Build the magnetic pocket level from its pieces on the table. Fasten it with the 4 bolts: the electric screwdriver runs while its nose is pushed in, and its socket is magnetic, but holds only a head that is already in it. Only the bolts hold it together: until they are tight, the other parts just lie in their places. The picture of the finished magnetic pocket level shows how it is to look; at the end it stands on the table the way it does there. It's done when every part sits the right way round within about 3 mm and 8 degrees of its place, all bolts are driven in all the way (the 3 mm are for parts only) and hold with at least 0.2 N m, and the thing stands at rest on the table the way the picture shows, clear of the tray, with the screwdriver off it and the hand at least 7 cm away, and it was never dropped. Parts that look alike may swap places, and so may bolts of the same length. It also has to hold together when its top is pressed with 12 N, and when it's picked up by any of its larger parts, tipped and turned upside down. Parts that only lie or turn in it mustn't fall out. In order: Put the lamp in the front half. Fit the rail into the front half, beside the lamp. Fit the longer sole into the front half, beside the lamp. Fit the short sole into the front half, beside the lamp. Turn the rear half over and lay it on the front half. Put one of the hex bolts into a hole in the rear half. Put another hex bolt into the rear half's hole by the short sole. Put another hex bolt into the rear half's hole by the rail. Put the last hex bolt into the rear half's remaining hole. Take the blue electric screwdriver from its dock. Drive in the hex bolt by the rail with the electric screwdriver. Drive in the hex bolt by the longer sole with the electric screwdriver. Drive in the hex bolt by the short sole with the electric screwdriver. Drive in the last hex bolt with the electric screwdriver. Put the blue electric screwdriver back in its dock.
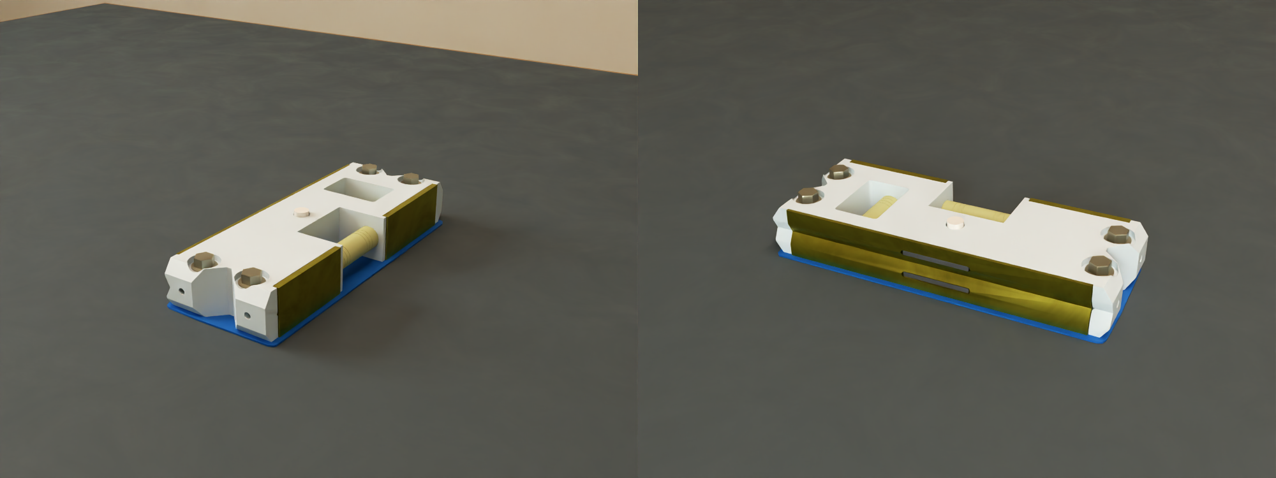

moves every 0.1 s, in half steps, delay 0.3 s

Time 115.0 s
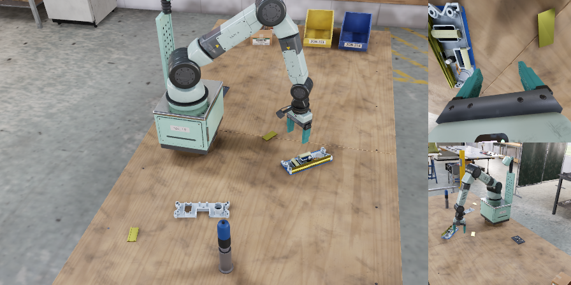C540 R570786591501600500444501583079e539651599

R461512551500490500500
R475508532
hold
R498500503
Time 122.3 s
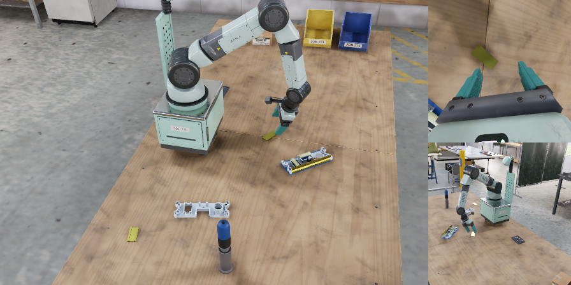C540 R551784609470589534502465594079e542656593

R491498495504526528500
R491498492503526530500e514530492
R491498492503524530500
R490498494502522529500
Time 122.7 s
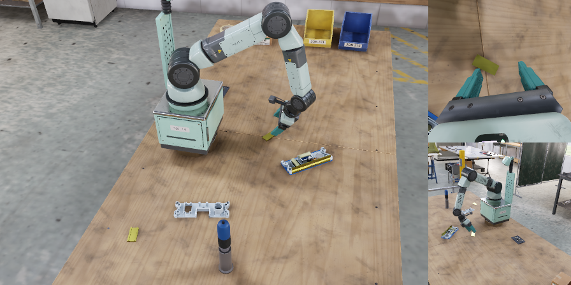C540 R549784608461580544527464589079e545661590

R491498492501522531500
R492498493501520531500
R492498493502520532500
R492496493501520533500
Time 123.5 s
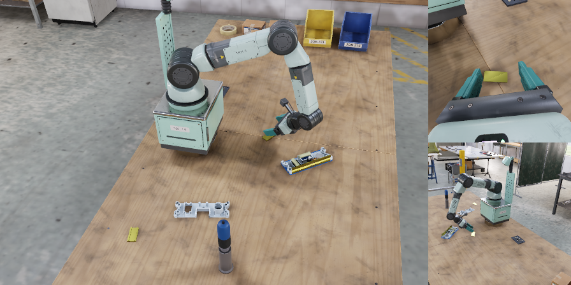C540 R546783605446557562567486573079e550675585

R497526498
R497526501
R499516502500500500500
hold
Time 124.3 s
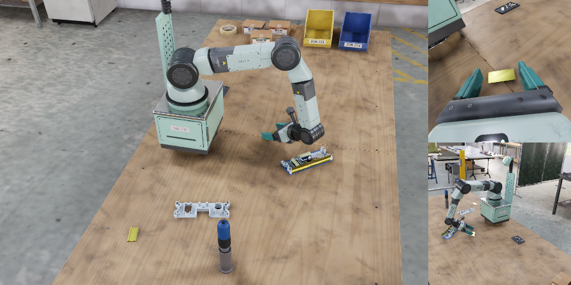C540 R544788604441547566575500566079e553686583

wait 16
R500502500
R501504498
R501506498
R500508500
R499510502
R500510500
R500510500
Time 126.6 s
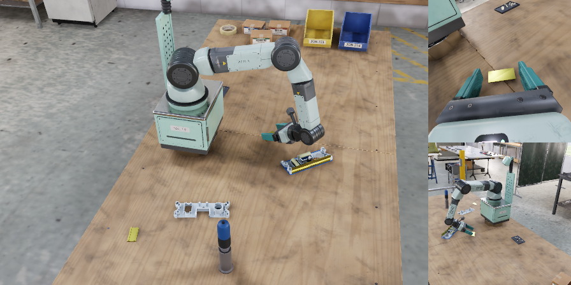C540 R544789603441547566575500566079e553686583

R500510500
R502508501
R502506501
R500504500
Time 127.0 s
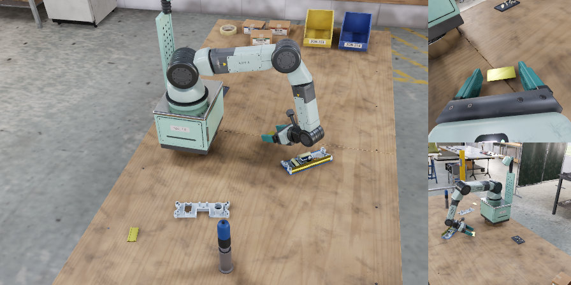C540 R544791603441547566575500566079e553689582

R500506500
R500506500
R500506500
R500504500
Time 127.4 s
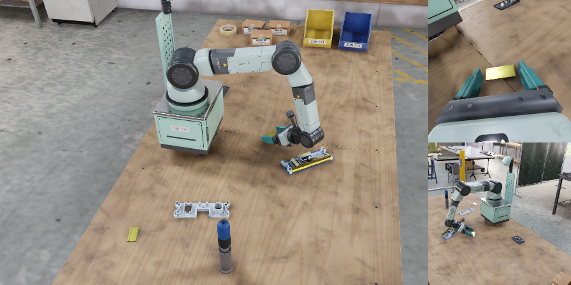C540 R544793604441547566575500566079e553690582

R500500500
hold
hold
hold
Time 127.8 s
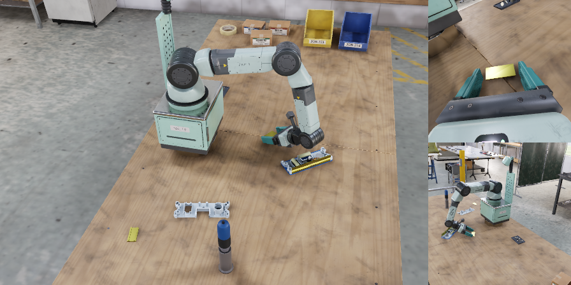C540 R544793604441547566575500566079e553690582

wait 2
R500500500500500500460
R500500500500500500460
R500500500500500500460
R500500500500500500490
R500500500500500500490
R500500500500500500490
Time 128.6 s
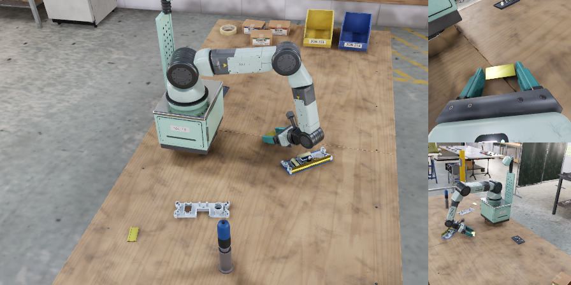C540 R544793604441547566575500566064e553690582

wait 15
R500496500
R498486499
R502478497497502498500
R508472491491502495500
R514476485485502489500
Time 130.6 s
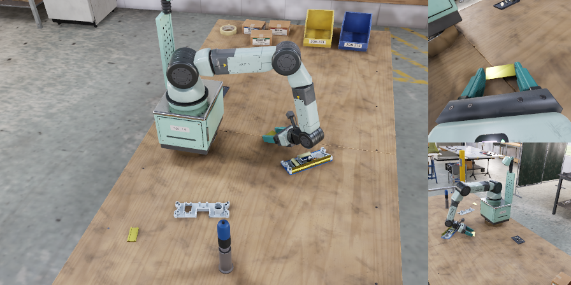C540 R544793604441547566575500566064e553690582

R514484480477504484500
R516492477472504481500
R517494475471504478500
R517492475471506478500
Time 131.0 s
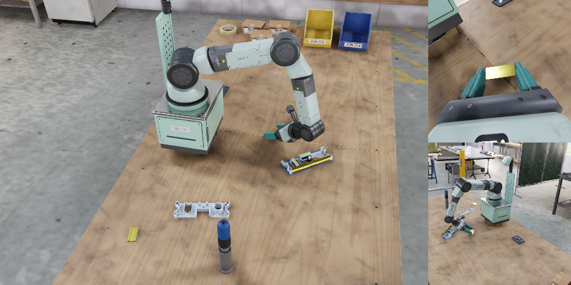C540 R546788601446556563576501565064e552682583

R515492474470506480500
R515494474470504480500
R513494473470506480500
R509494473470506480500
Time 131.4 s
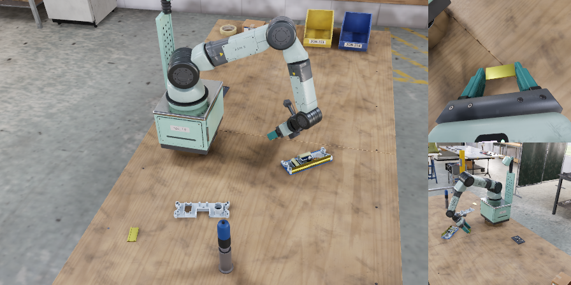C540 R550786595460578548579503561064e548666590

R509494473470506480500
R509494473470506480500
R509494473470506480500
R507496472470506480500e481474533
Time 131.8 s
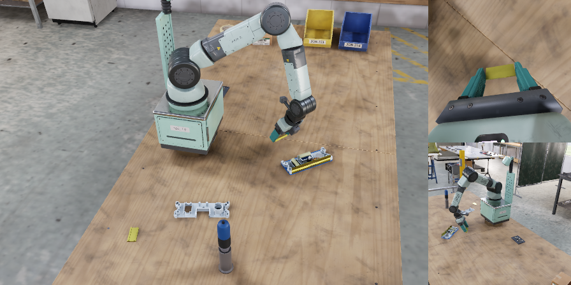C540 R552785590473590533582504557064e544659594

R508496470470506480500
R508494470469506482500
R508496470468506484500
R508496470469508482500
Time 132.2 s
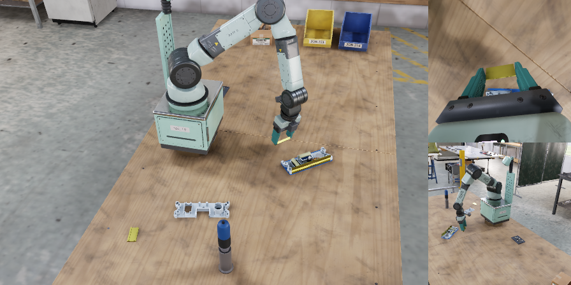C540 R554784584488599513585504552064e540652600

R511494469469508482500
R511494469469506482500
R511496469469506482500
R512496468469506482500
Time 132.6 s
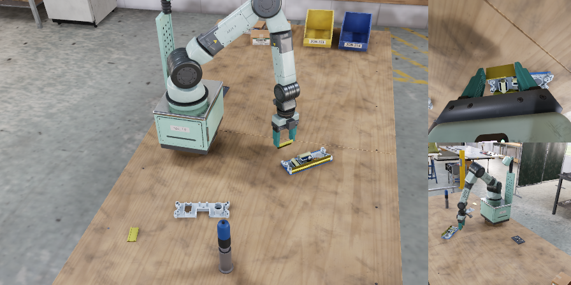C540 R556783577502599490589503546064e537648605

R514496469468506484500
R513504473472506484500
R511518481481504489500
R507526488490502494500
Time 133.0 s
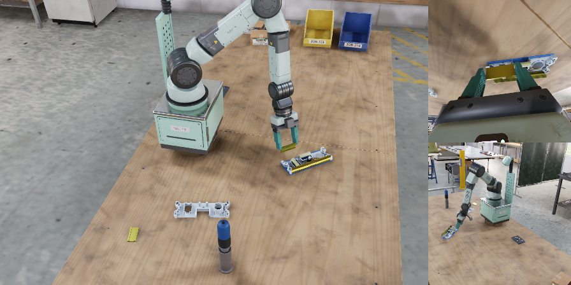C540 R558782570513593467591502542064e536648605

R502528497
R500520500
hold
hold
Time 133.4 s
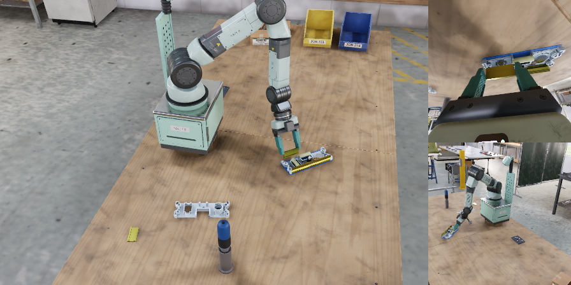C540 R560786566519587455592501539064e540654606

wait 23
R498500499499500502500
R496500500497500510500
R499502502497500512500
R501504503
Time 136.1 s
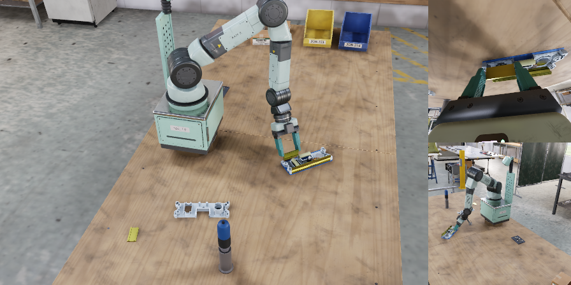C540 R560788567519587455592500539064e542656605

R502506501
R503506502499500502500
R503504502500500500500
R500502500502500497500
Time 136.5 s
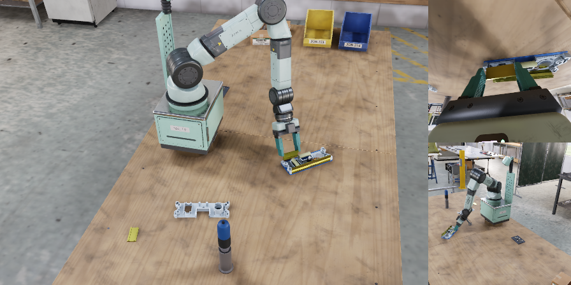C540 R560788567513588454592507539064e541658613

R499502497504500493500
R497504498503500490500
R497504501502500492500
R499506502502500497500
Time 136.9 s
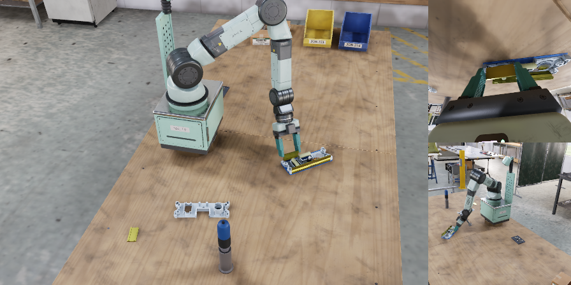C540 R560789567514588454592506539064e542659612

R499506502
hold
hold
hold
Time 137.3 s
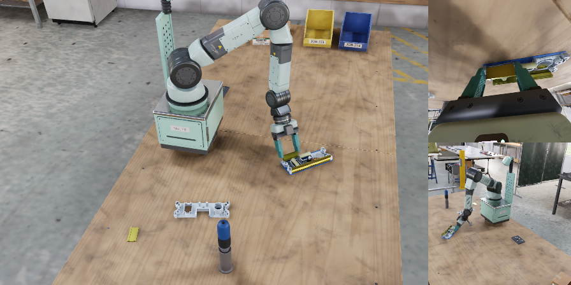C540 R560790567518588456592500539064e543658604

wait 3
R500502500
R500504500
R500506500
R501506498
R501504498
R500504500
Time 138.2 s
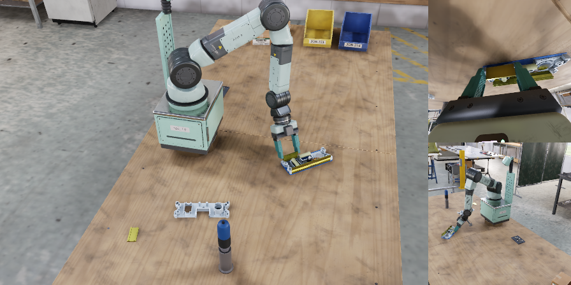C540 R560791567518588456592500539064e543658604

R500504500
R500504500
R500500500
hold
